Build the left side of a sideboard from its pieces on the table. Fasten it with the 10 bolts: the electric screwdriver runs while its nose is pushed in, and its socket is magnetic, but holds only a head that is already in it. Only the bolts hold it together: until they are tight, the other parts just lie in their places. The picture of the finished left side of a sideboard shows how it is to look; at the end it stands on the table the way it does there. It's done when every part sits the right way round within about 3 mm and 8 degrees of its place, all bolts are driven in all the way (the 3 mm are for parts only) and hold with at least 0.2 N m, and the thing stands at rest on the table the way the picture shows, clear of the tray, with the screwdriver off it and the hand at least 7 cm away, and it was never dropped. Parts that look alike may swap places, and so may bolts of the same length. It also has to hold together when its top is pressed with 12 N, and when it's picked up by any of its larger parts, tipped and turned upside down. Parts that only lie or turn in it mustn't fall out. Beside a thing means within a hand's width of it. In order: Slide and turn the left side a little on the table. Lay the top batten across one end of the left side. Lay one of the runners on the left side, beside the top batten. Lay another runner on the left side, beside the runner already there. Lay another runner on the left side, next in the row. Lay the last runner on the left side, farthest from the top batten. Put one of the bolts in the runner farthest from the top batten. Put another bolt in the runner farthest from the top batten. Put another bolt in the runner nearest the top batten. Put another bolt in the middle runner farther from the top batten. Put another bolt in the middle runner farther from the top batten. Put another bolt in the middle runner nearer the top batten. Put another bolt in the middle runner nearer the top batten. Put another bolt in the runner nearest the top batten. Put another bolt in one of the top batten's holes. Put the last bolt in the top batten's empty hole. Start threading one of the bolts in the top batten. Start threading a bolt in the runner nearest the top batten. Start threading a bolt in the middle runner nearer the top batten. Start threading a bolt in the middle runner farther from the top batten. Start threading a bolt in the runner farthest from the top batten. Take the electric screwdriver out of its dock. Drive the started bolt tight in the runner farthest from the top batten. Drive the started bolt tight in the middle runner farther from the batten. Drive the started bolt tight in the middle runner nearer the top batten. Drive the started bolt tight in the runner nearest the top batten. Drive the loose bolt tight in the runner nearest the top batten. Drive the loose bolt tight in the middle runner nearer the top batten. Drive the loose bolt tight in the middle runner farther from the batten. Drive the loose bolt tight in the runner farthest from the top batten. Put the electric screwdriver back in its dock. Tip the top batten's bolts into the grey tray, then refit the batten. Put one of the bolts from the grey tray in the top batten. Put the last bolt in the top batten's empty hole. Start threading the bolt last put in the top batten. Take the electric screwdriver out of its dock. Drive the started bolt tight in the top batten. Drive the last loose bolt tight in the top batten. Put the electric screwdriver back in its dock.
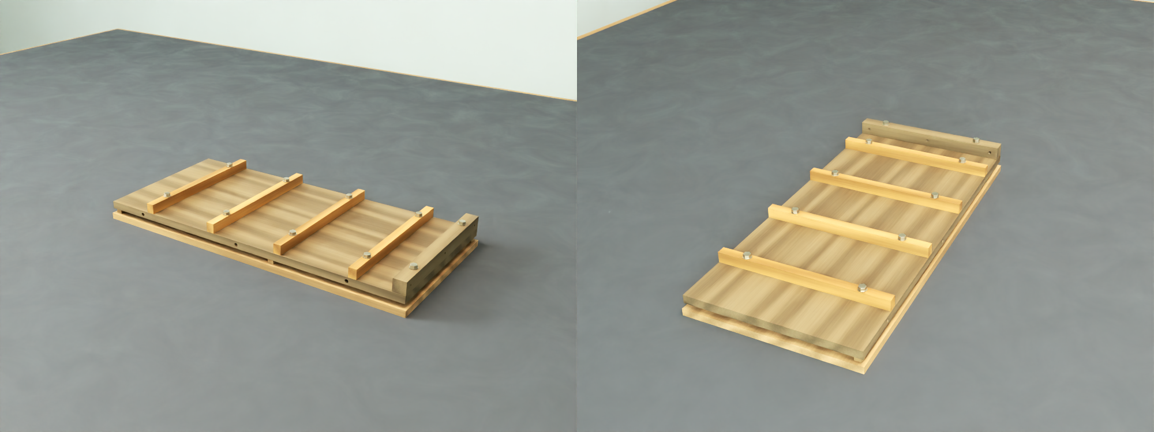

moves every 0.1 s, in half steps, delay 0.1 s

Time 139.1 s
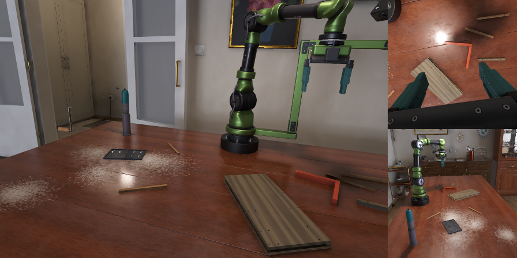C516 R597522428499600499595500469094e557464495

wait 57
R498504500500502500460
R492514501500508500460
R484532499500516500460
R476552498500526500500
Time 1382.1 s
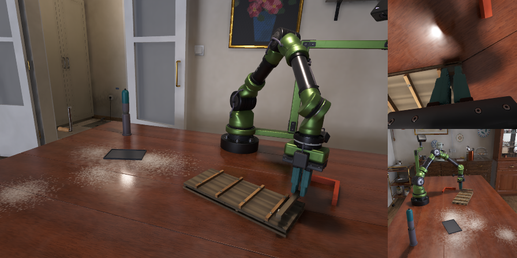C516 R570583388499600500575500434011e571483454

R450476536498510500500
R436482544498514500500
R429488551498516500500
R425492553498516500500
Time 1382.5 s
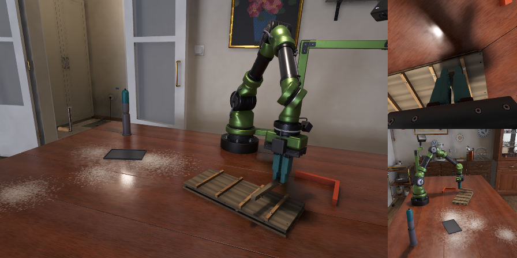C516 R557579398500600497569498427011e565476462

R421494552498516500500
R420494554500516500500
R420490554500516502500
R421488552498516502500
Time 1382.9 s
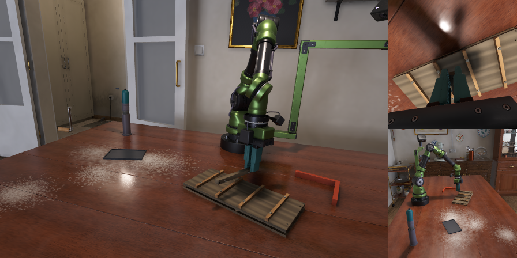C516 R539577409500600496559497419011e558471469

R421490552498516500500
R421490552498518500500
R419490550498518500500
R419492550498516500500
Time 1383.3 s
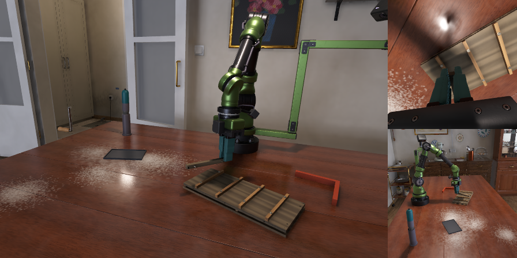C516 R521575421499600494548495412011e552468476

R421494550498516500500
R421496552498516500500
R419500550498516500500e482502497
R419504550498516500500
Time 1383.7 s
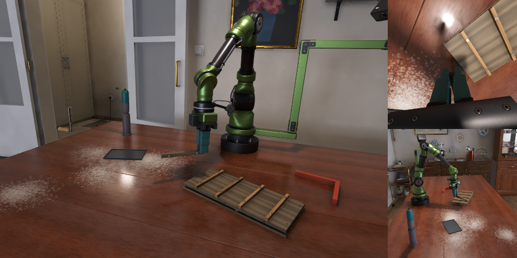C516 R503574432500600492537493407011e547467478

R419508552498516500500
R417510551496516499500
R417512551496516499500
R415512551498518500500
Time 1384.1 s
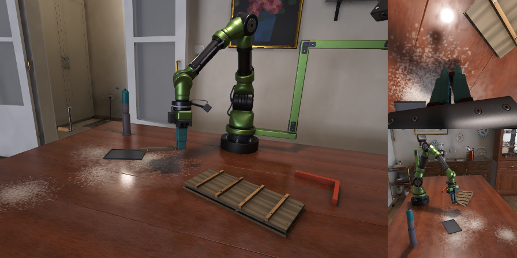C516 R485576444500599490525490404011e540470475

R415508551498518500500
R417506551498516498500
R419508552498516498500
R419512552498516500500
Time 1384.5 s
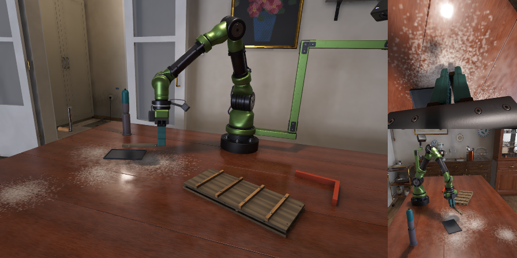C516 R466578455501599489512489401011e528474471

R424512546498514500500
R433514538498512500500
R451518529498510500500
R470522520498506500500
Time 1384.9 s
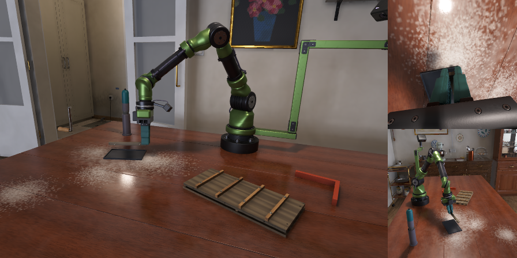C516 R452581464501599487502487401011e516481470

R486522510500504502500
R495520505
R498514502500500500500
R500510502
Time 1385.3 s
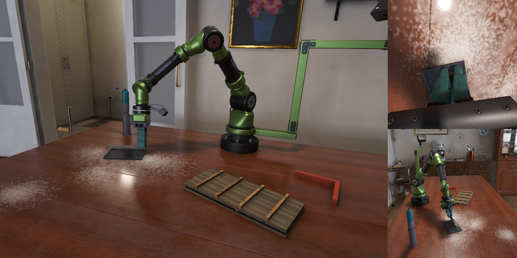C516 R450585465500599487501487401011e513482470

R500506500
hold
hold
hold
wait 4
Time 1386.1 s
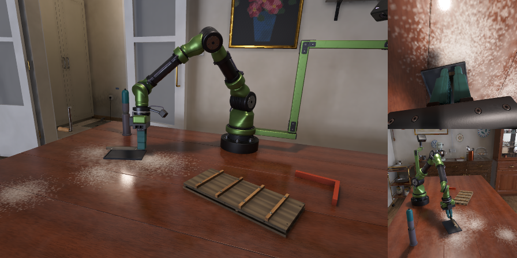C516 R450586465500599487501487401011e512483469

R500500500498500500500
R502500502492500501500
R501502504486500502500
R499504504476500500500e485496530
R500504502466500499500
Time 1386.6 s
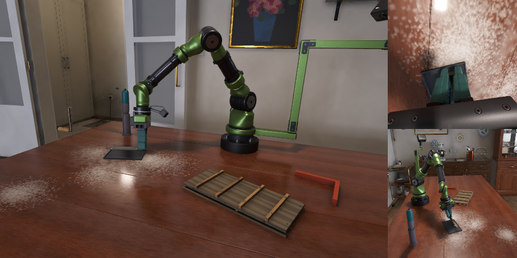C516 R450587466500598478501478402011e510482474

R502504500460500500500
R500504500459500502500
R500504500459500502500
R500504500460500500500
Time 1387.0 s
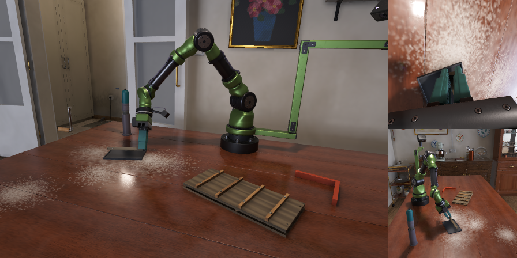C516 R450588466500589454501454411011e505483482

R500504500462500500500e464524533
R500502500465500500500e467528519
R500500500469500501500e470528511
R498500500473500502500e472528508
